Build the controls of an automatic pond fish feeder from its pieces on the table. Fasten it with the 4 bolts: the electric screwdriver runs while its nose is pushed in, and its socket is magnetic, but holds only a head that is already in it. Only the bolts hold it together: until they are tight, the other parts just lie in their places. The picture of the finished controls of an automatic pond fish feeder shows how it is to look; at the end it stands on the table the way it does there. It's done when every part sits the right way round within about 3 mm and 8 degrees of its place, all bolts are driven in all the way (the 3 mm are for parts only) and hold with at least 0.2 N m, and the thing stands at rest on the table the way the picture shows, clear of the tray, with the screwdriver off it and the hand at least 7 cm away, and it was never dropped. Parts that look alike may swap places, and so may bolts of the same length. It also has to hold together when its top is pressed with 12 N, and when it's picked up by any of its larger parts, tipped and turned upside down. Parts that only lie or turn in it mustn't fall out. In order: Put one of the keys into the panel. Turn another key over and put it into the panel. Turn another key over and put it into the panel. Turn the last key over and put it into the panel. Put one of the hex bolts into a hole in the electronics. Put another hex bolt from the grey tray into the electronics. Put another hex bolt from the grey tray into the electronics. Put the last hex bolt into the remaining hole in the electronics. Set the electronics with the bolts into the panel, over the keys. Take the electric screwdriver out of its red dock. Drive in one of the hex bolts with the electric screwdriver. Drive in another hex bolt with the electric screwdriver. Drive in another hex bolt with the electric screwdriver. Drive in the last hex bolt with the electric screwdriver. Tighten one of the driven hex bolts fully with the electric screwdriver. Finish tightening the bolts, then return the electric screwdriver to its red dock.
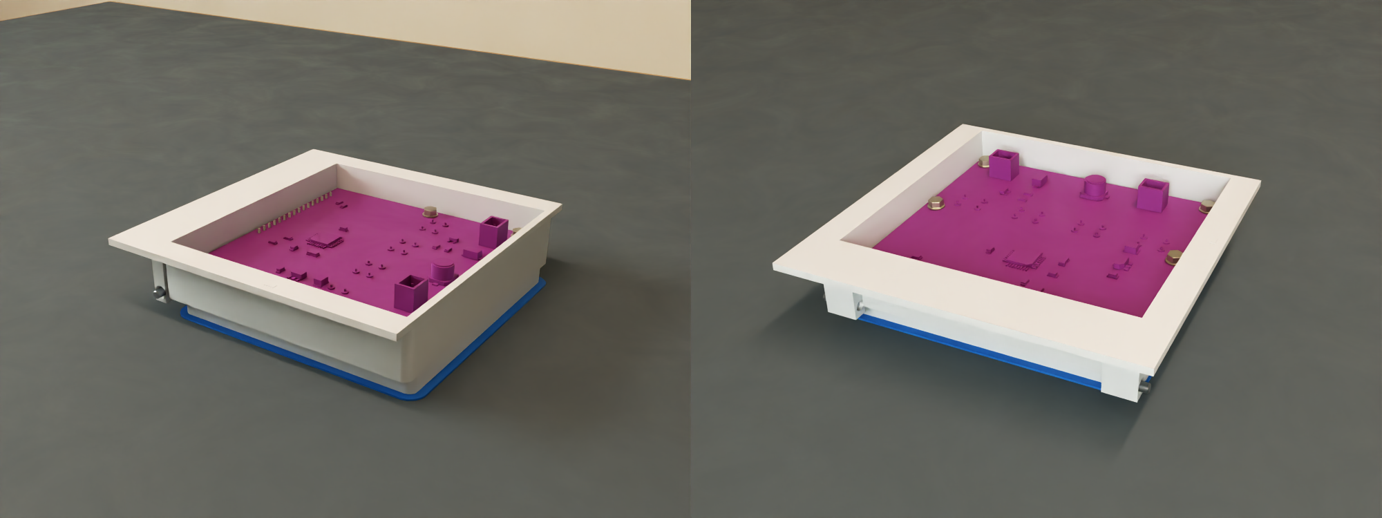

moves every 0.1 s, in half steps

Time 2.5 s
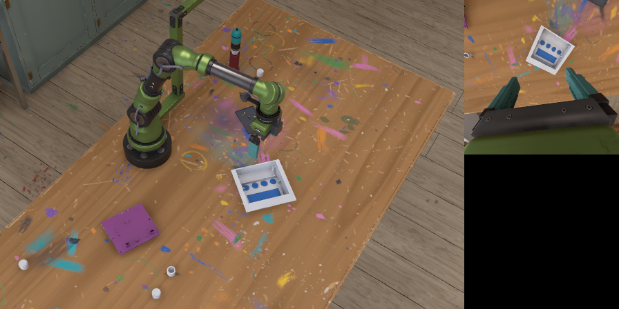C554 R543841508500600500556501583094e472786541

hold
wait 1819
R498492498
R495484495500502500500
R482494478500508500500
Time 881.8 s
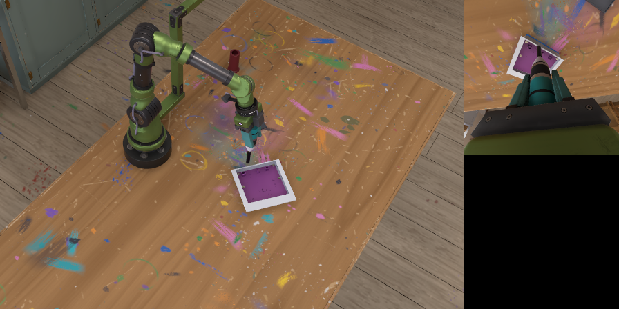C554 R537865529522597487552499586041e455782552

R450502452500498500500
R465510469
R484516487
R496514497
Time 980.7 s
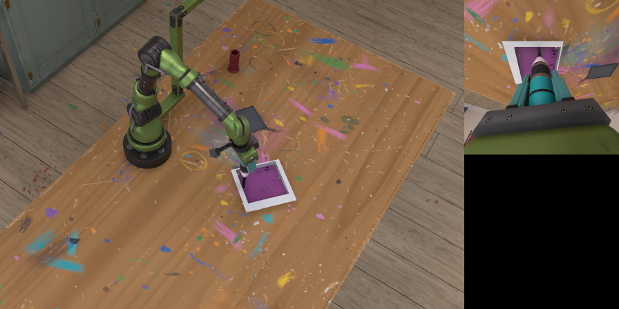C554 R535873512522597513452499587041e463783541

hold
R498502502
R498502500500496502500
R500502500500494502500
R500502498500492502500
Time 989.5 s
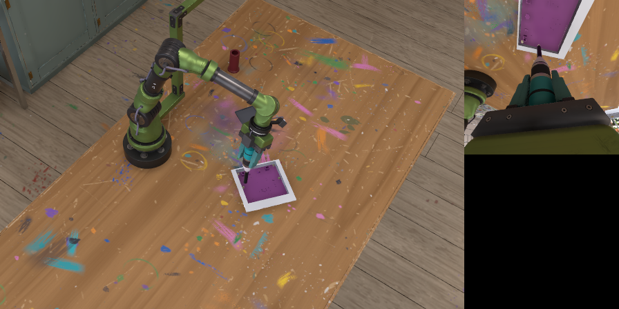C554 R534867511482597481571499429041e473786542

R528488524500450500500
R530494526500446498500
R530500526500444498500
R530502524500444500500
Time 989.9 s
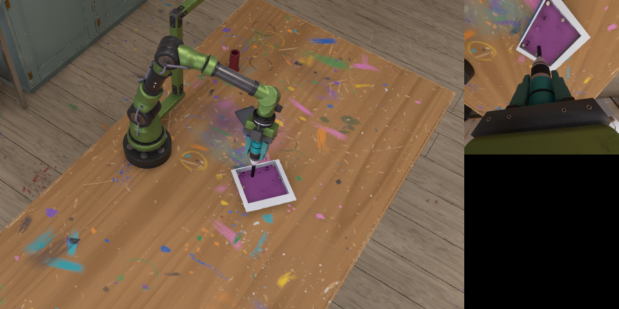C554 R540866517492597476593499464041e472785544

R528500524500444500500
R528498524500444500500
R530496524500446500500
R532496524500446500500
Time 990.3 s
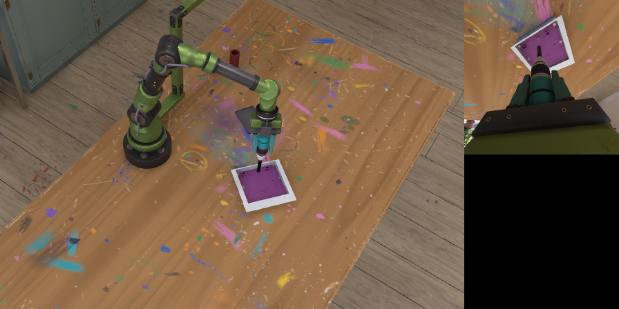C554 R547866522502597474600499505041e472785544

R532498522502446500500
R530498522502446500500
R528498522500444498500
R528498522500444498500
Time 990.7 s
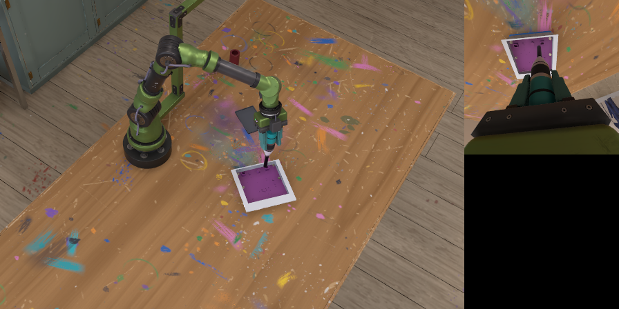C554 R553866527512597478589499545041e473785544

R530498522500446500500
R530498522500446500500
R528500524500446500500
R526504523500452500500
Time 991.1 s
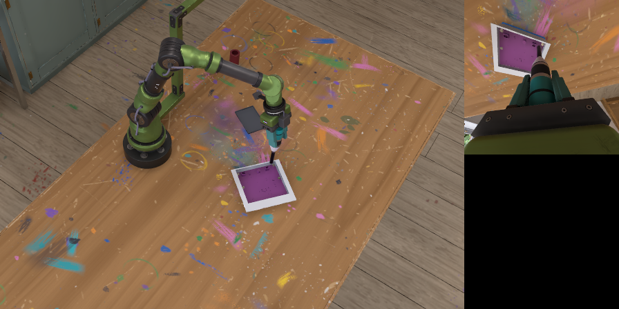C554 R560867532519597484564499577041e474786543

R519510518500464500500
R512512510500478500500
R505508505500490500500
R500504500
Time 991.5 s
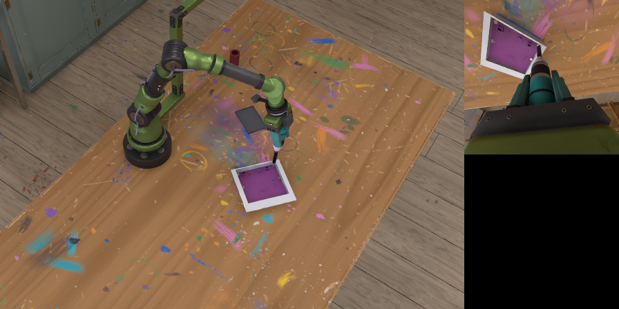C554 R562869534521597487553500585041e476787542

hold
hold
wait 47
R500504500
R500510498
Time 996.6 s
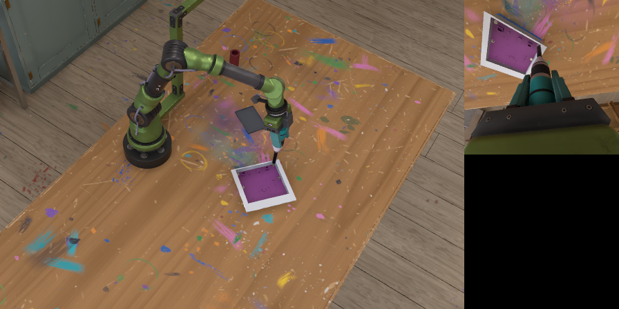C554 R562869534521597487553499585041e476787542

R500512498
R502510500
R500506502
R500504502
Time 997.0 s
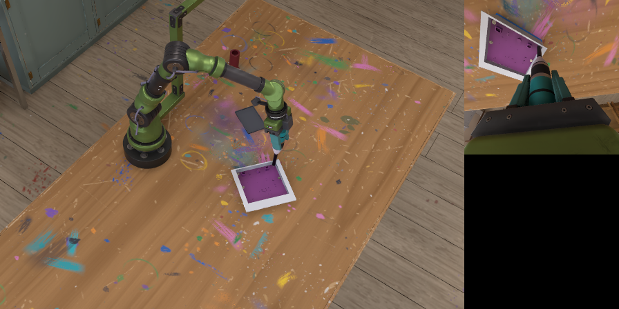C554 R562872534521597487553500585041e477788541

R500502500
R500504500
R498504498
R498506498
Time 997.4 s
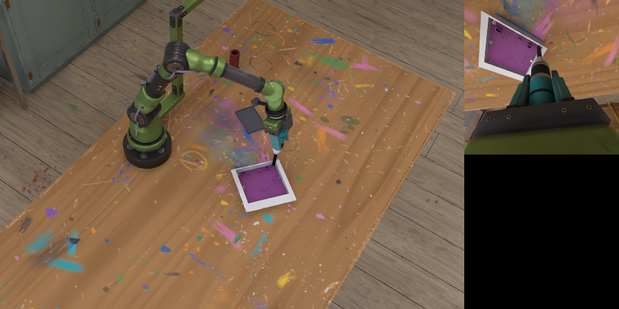C554 R562873534521597487553500585041e477788541

hold
R500508498
hold
R500508498
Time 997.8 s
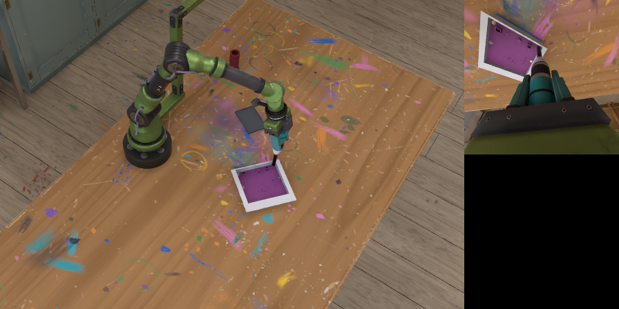C554 R562873533521597488553499585041e478788541

R498508498
hold
R500508500
hold
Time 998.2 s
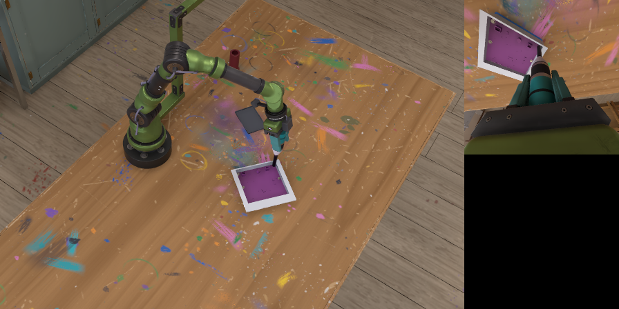C554 R562873533522597487553499585041e478788541

R500508500
hold
R500508500
hold
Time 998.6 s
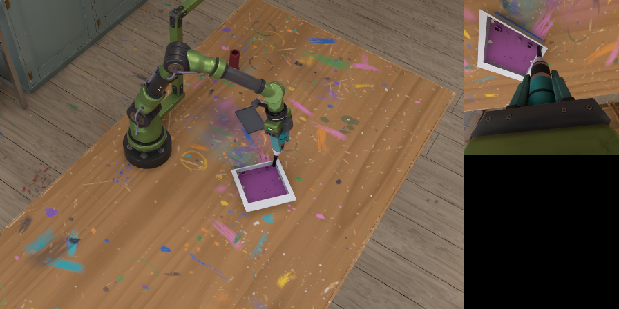C554 R562874533521597487553500585041e478788541

hold
hold
hold
hold
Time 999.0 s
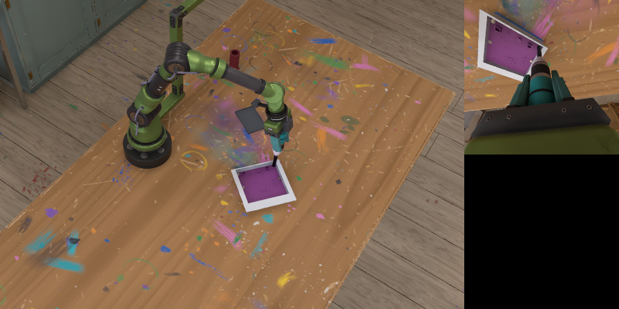C554 R562874533521597487553500585041e478788541

hold
hold
hold
hold
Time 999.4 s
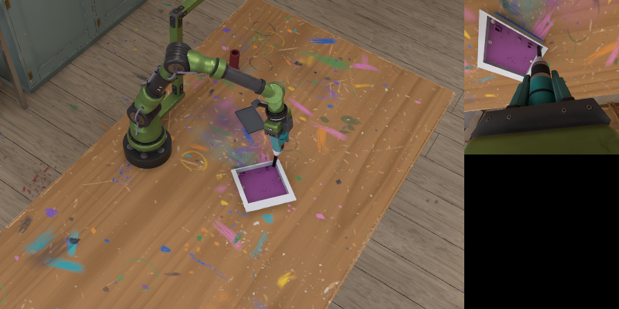C554 R562874533521597487553500585041e478788541

hold
hold
hold
hold
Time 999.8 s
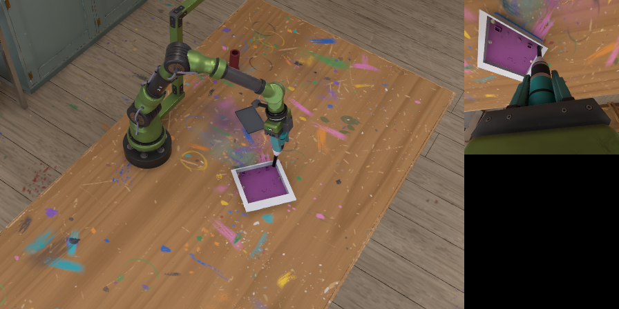C554 R562874533521597487553500585041e478788541

hold
hold
hold
hold
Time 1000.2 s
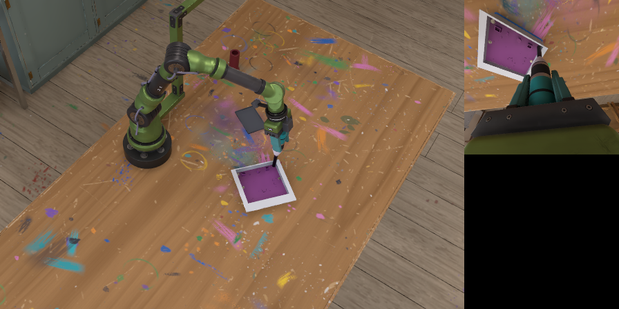C554 R562874533521597487553500585041e478788541

hold
hold
hold
hold
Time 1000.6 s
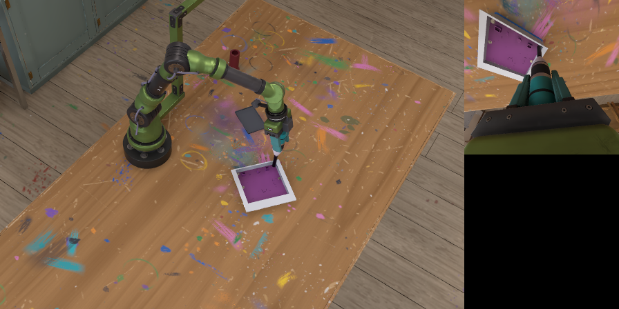C554 R562874533521597487553500585041e478788541

hold
hold
hold
hold
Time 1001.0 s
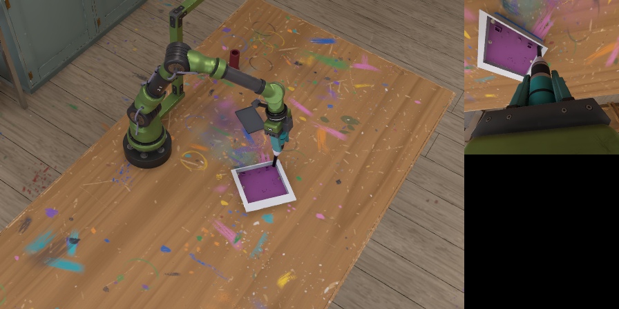C554 R562874533521597487553500585041e478788541

hold
hold
hold
hold
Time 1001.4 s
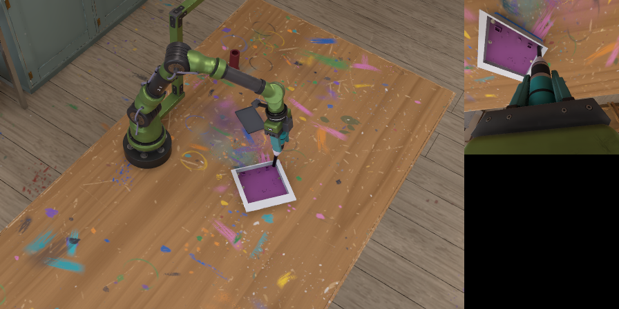C554 R562874533521597487553500585041e478788541

hold
hold
hold
hold
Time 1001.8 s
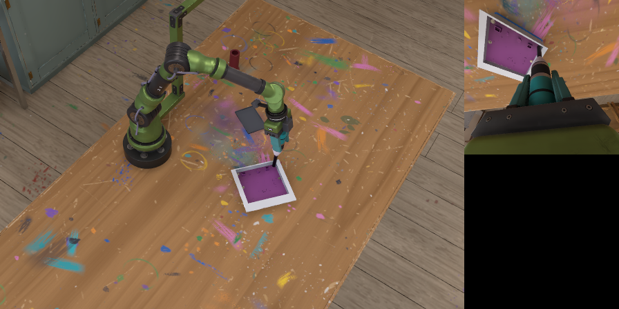C554 R562874533521597487553500585041e478788541

hold
hold
hold
hold
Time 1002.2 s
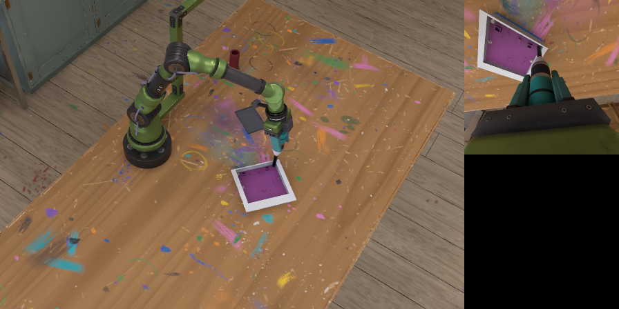C554 R562874533521597487553500585041e478788541

hold
hold
hold
hold
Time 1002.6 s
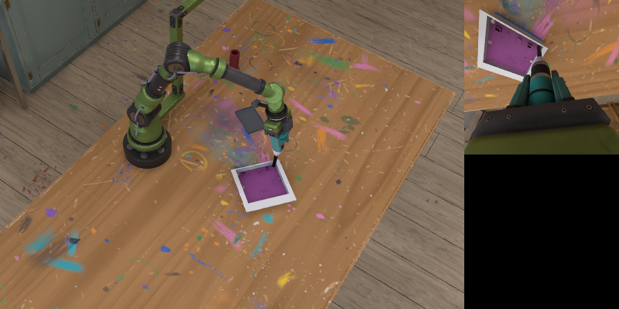C554 R562874533521597487553500585041e478788541

hold
hold
hold
hold
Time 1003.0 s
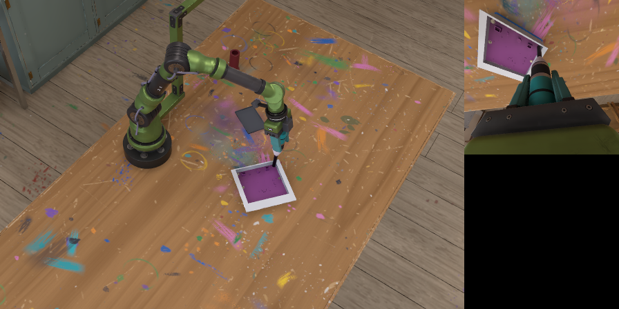C554 R562874533521597487553500585041e478788541

hold
hold
hold
hold
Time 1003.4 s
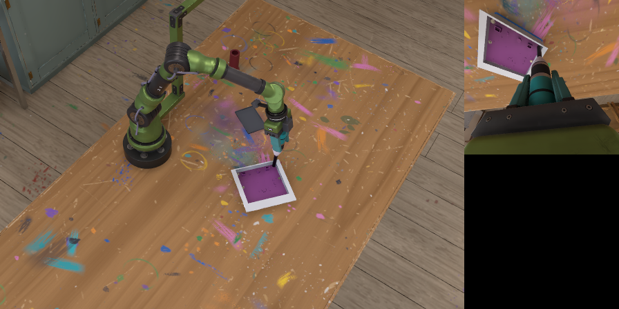C554 R562874533521597487553500585041e478788541

hold
hold
hold
hold
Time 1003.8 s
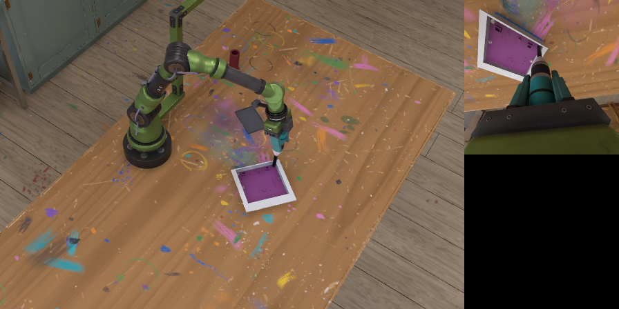C554 R562874533521597487553500585041e478788541

hold
hold
hold
hold
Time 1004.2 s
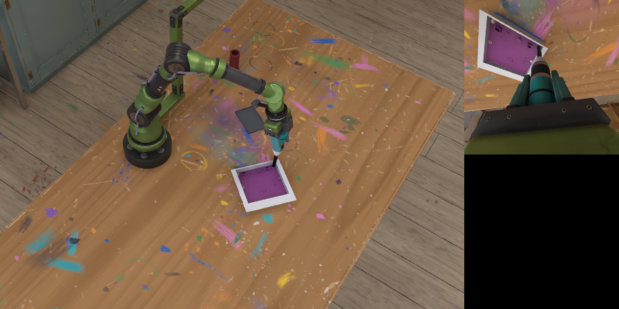C554 R562874533521597487553500585041e478788541

hold
hold
hold
hold
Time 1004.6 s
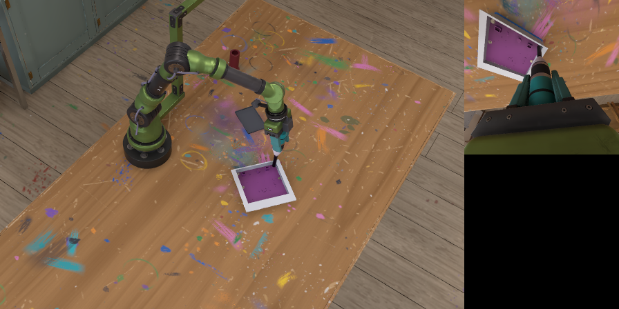C554 R562874533521597487553500585041e478788541

hold
hold
hold
hold
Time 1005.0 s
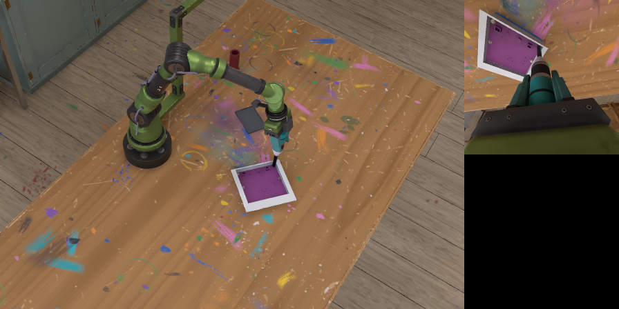C554 R562874533521597487553500585041e478788541

hold
hold
hold
hold
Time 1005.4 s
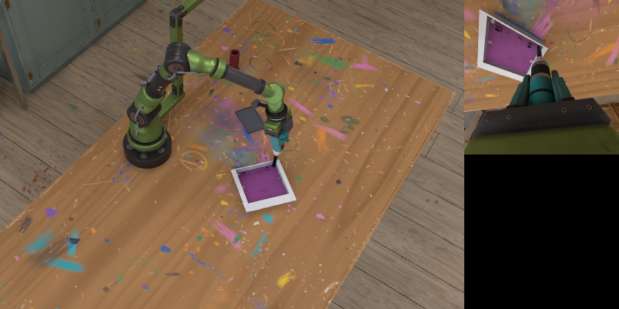C554 R562874533521597487553500585041e478788541

hold
hold
hold
hold
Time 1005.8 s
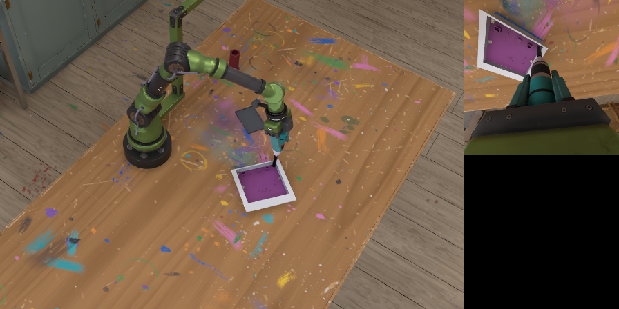C554 R562874533521597487553500585041e478788541

hold
hold
hold
hold
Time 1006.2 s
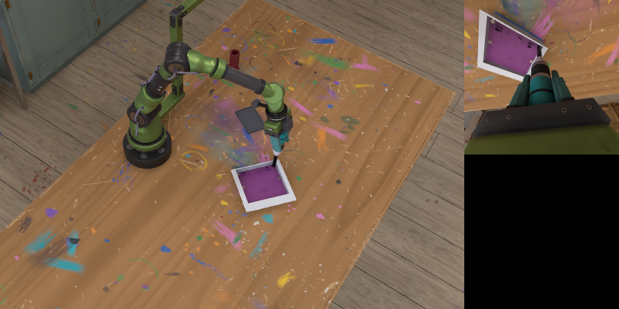C554 R562874533521597487553500585041e478788541

hold
hold
hold
hold
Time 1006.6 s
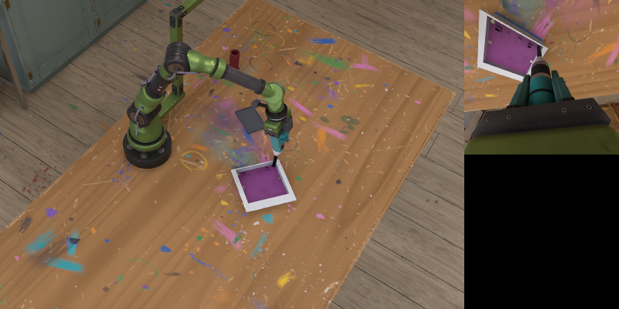C554 R562874533521597487553500585041e478788541

hold
hold
hold
hold
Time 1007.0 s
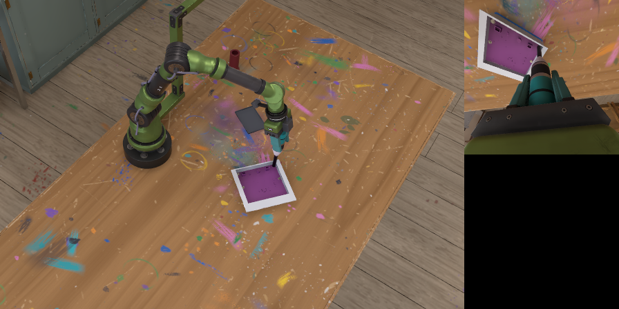C554 R562874533521597487553500585041e478788541

hold
hold
hold
hold
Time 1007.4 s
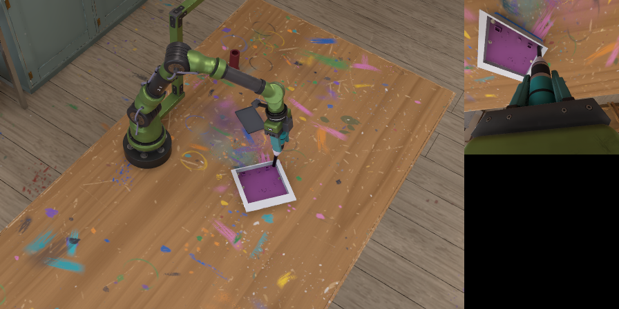C554 R562874533521597487553500585041e478788541

hold
hold
hold
hold
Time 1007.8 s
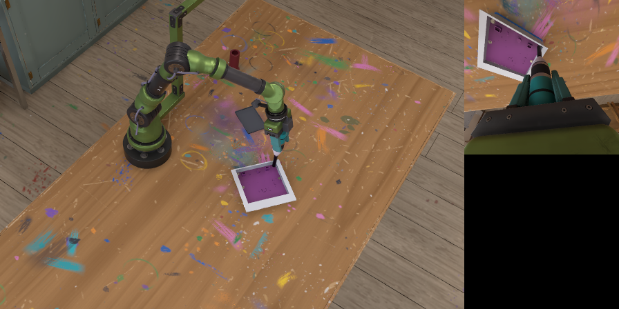C554 R562874533521597487553500585041e478788541

R498506502
R498510502
R498512502
R498512502
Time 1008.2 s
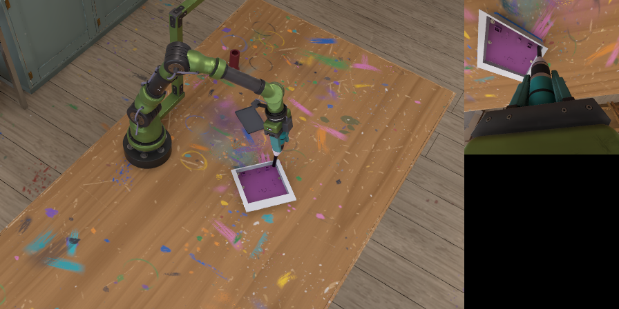C554 R562874533522597487553500585041e478788541

hold
hold
R498506502
R498502502
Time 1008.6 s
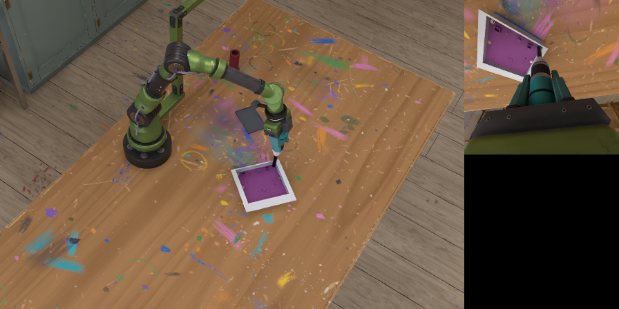C554 R562874533522597487553500585041e478788541

R498500502
R498500502
hold
hold
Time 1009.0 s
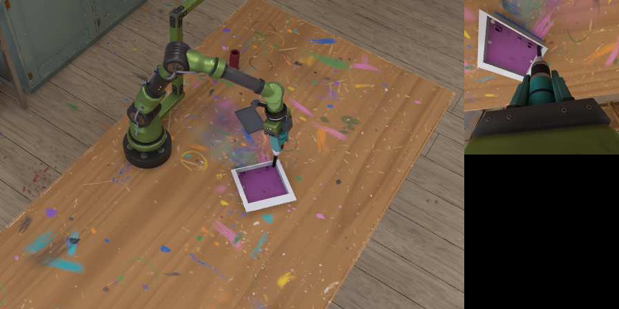C554 R562874533522597487553500585041e478788541

hold
hold
hold
hold
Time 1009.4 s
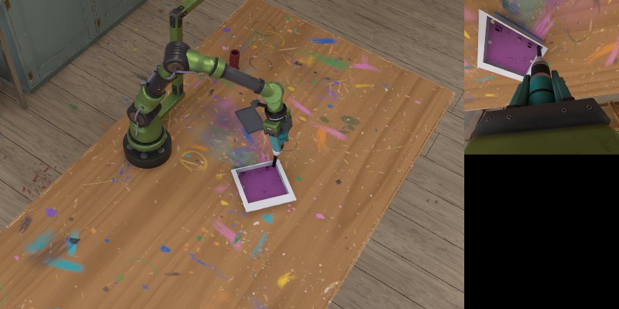C554 R562874533522597487553500585041e478788541

hold
hold
hold
hold
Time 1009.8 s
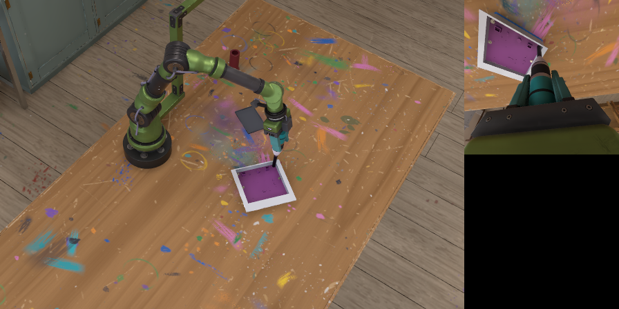C554 R562874533522597487553500585041e478788541

hold
hold
hold
hold
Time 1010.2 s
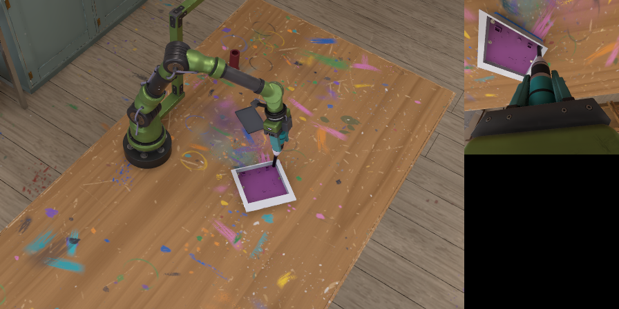C554 R562874533522597487553500585041e478788541

hold
hold
hold
hold
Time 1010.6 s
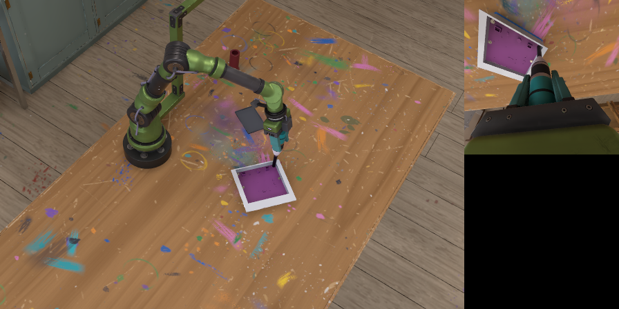C554 R562874533522597487553500585041e478788541

hold
hold
hold
hold
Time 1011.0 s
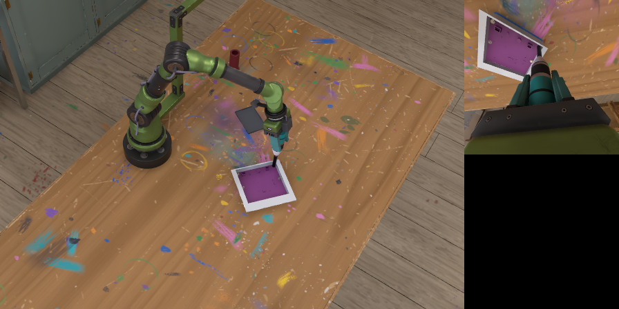C554 R562874533522597487553500585041e478788541

hold
hold
hold
hold
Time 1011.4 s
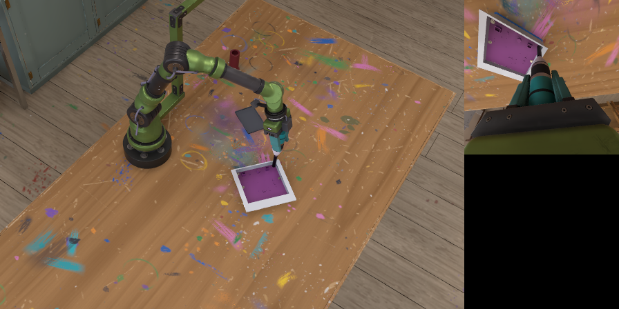C554 R562874533522597487553500585041e478788541

hold
hold
hold
hold
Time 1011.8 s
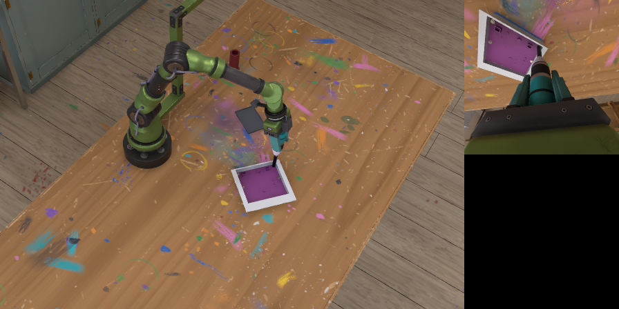C554 R562874533522597487553500585041e478788541

hold
hold
hold
hold
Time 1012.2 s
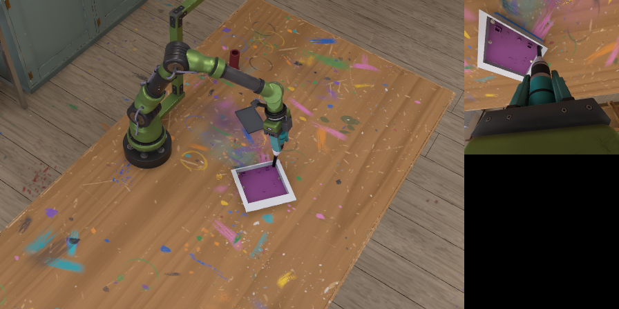C554 R562874533522597487553500585041e478788541

hold
hold
hold
hold
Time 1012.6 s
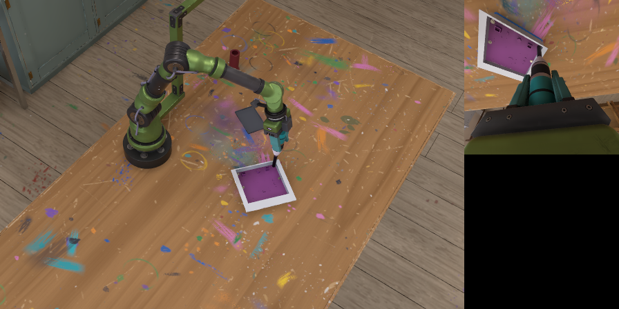C554 R562874533522597487553500585041e478788541

hold
hold
hold
hold
